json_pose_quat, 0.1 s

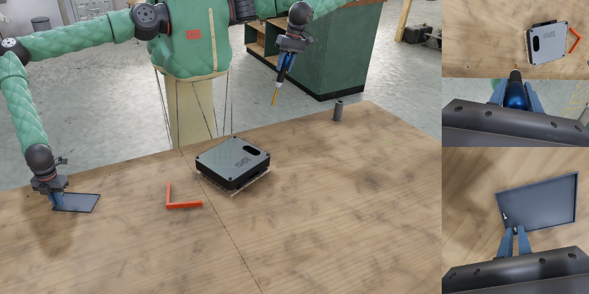R 584 -751 27, 0 0 -100, 49 87 0, 11. L 556 191 368, 0 -26 -97, -8 -96 26, 35. Camera 1693 -548 913, -76 31 -57, 39 92 -2
{"right": {"position": [0.584, -0.751, 0.027], "rotation": [0.000, -0.254, -0.967, -0.002], "gripper": 0.011}, "left": {"position": [0.556, 0.191, 0.368], "rotation": [0.129, 0.991, -0.041, 0.003], "gripper": 0.035}}

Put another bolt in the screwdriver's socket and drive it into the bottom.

{"right": {"rotation": [0.000, -0.255, -0.967, -0.002]}, "left": {"position": [0.566, 0.141, 0.380], "rotation": [0.150, 0.989, -0.014, 0.003], "gripper": 0.000}}
